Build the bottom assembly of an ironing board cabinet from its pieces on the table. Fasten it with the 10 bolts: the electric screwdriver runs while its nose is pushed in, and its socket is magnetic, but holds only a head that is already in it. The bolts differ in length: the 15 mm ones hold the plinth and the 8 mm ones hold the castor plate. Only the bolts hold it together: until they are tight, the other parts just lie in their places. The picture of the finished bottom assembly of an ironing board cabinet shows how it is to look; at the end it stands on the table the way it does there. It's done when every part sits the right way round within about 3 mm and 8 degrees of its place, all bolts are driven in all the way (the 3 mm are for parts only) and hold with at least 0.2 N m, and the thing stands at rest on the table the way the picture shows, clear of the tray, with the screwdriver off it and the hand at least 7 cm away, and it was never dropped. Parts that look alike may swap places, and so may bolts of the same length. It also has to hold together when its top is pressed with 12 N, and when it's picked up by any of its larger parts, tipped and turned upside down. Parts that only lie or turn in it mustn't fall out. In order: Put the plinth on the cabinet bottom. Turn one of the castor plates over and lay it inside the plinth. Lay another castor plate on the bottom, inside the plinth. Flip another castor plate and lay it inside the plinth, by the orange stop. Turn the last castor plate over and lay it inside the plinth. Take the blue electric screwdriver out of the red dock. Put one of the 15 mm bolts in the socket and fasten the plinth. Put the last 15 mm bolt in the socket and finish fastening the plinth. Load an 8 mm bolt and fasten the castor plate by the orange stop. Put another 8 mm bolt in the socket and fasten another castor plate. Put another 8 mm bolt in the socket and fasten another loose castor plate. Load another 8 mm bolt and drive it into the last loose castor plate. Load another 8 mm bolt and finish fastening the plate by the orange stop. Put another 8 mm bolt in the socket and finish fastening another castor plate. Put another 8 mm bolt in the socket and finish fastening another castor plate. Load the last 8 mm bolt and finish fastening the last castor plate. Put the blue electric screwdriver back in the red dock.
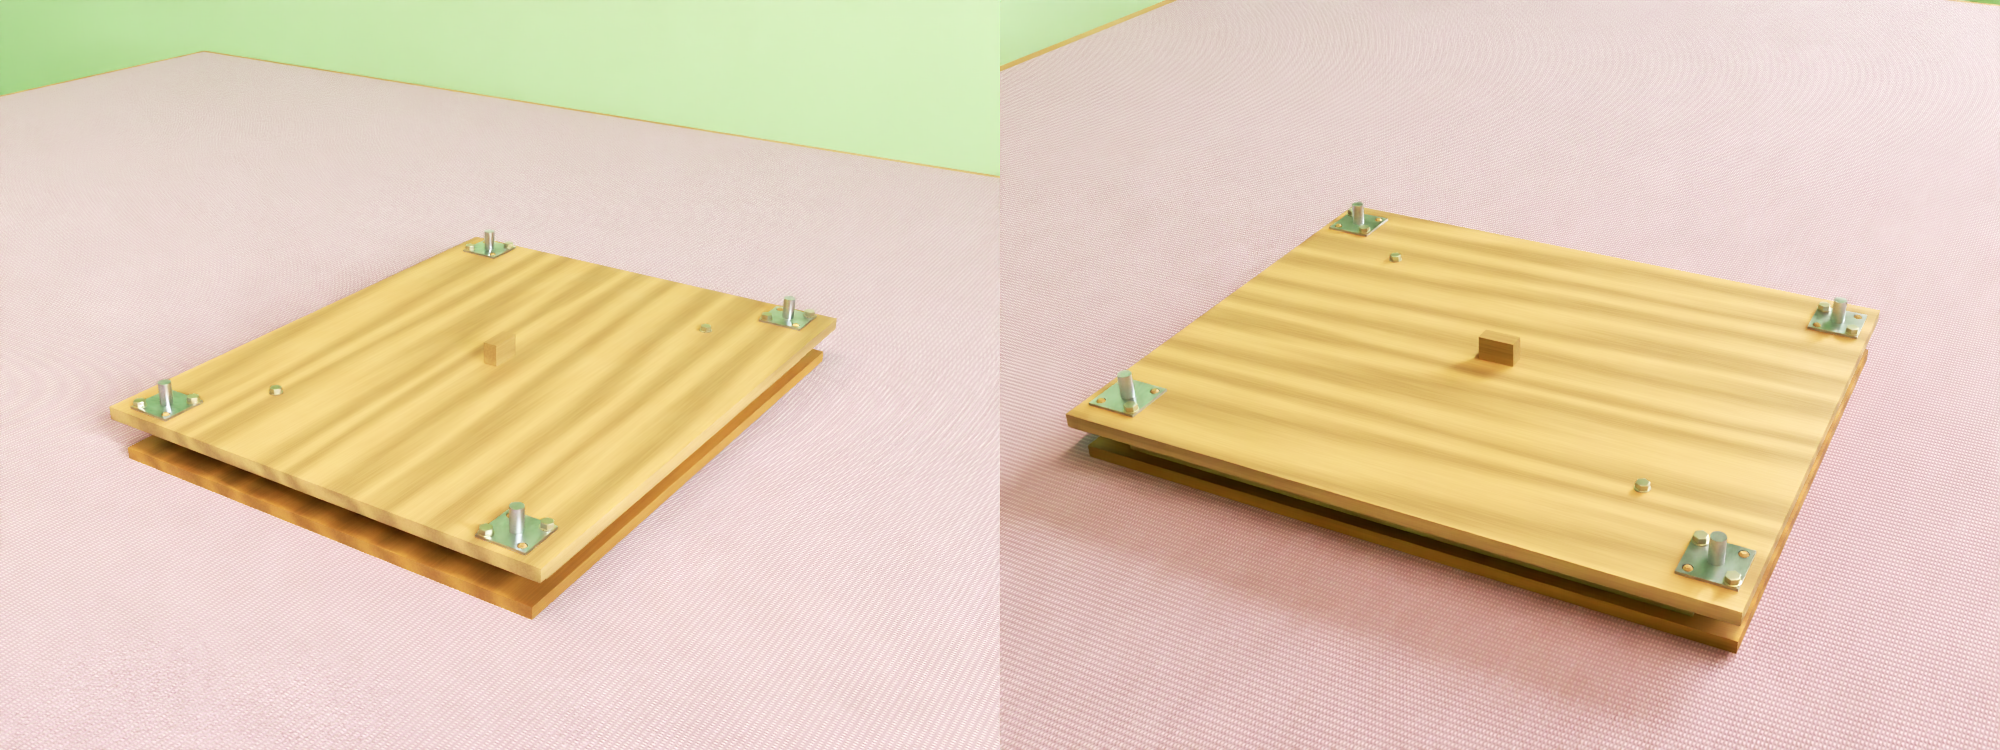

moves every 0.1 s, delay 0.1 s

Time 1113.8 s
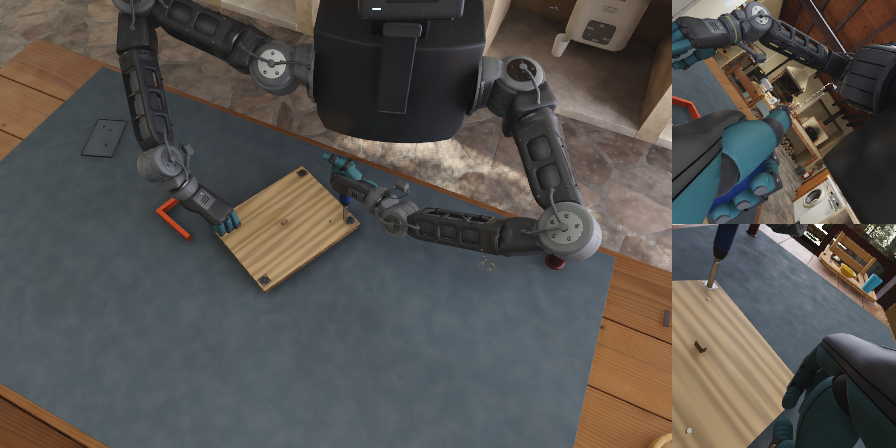C557 R429762418501600501589500455003t518534607i519560608m506543574r490540566e393667500 L501736455486496599599504515000t555400578i522467565m505467569r489470565e605703377

L500504499
hold
hold
hold
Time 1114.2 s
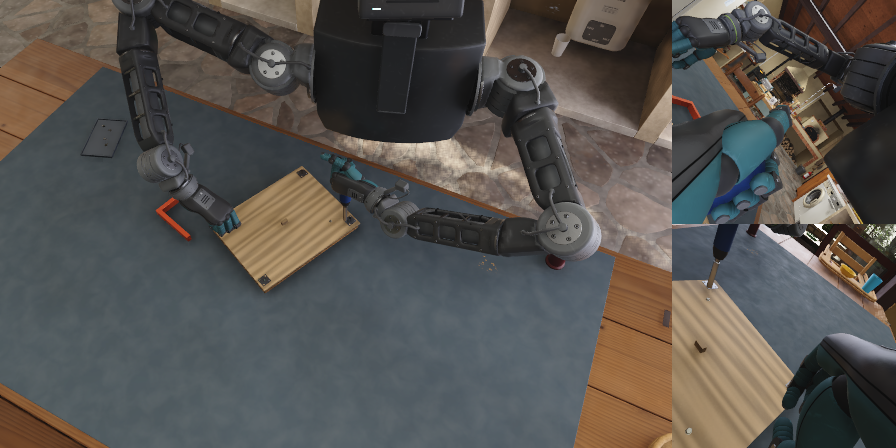C557 R429762418501600501589500455003t518534607i519560608m506543574r490540566e393667500 L501736455486496599599504514000t555400578i522467565m505467569r489470565e605703377

hold
hold
L500503499
hold
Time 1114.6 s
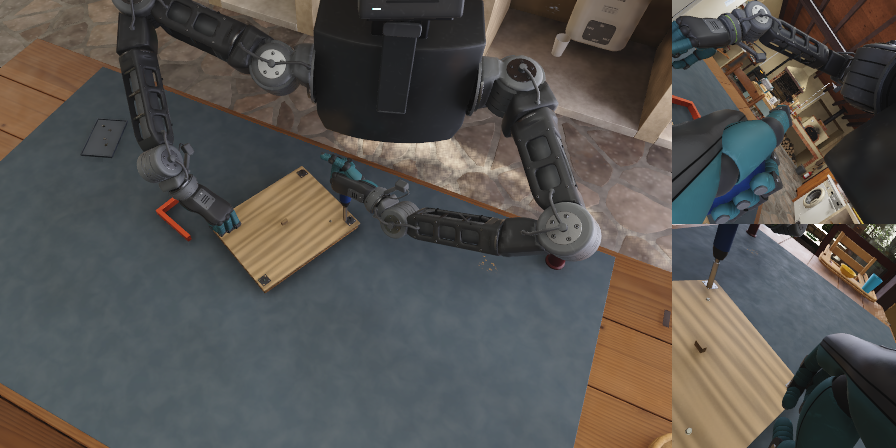C557 R429762418501600501589500455003t518534607i519560608m506543574r490540566e393667500 L501736455486496599599504514000t555400578i522467565m505467569r489470565e605703377

L500504499
hold
hold
hold
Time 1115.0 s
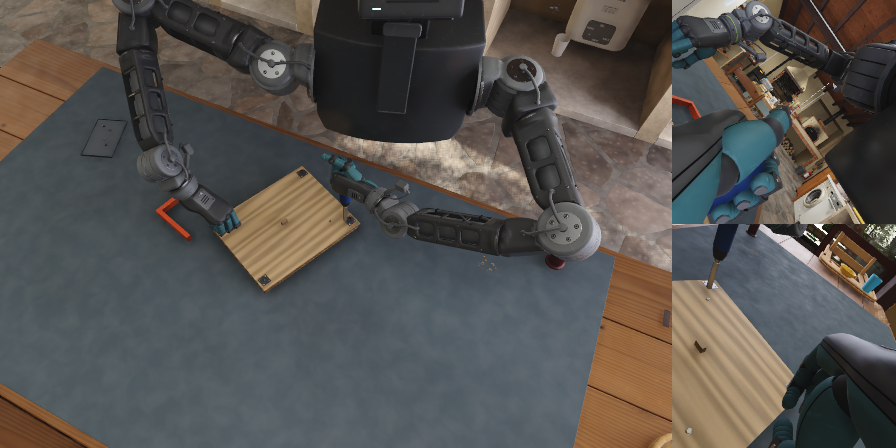C557 R429762418501600501589500455003t518534607i519560608m506543574r490540566e393667500 L501736455486496599599504514000t555400578i522467565m505467569r489470565e605703377

hold
hold
hold
hold
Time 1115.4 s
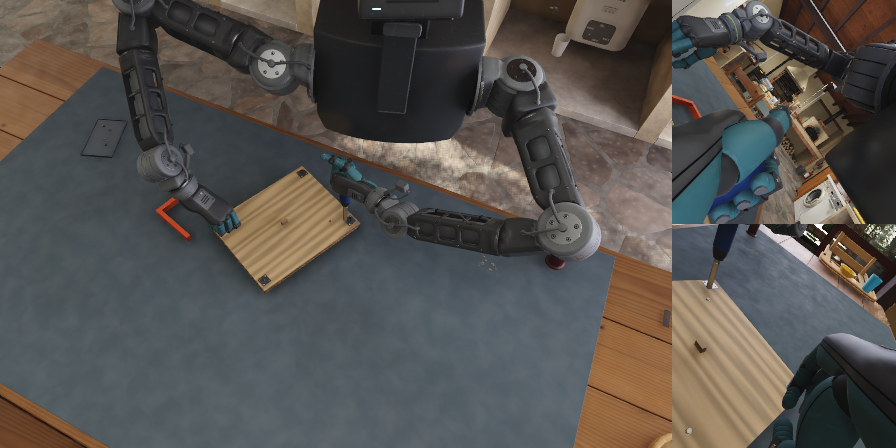C557 R429762418501600501589500455003t518534607i519560608m506543574r490540566e393667500 L501737455486496599599504514000t555400578i522467565m505467569r489470565e605703377

L500504499
hold
hold
L500503500501500500500
